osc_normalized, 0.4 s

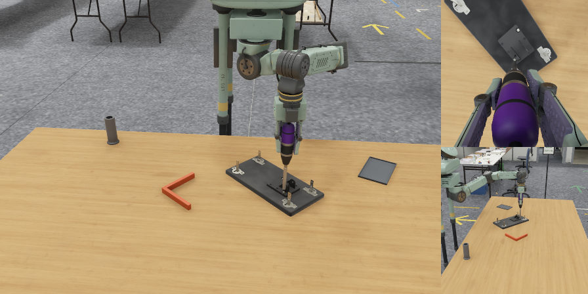R 766 110 194, -1 1 -100, -10 100 1, 36. Base. Camera 1822 23 788, -86 -9 -50, -10 100 -1

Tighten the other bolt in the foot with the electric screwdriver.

[-0.028, 0.008, -0.047, 0.000, 0.000, 0.000, 0.66, 0.000, 0.000, 0.000]
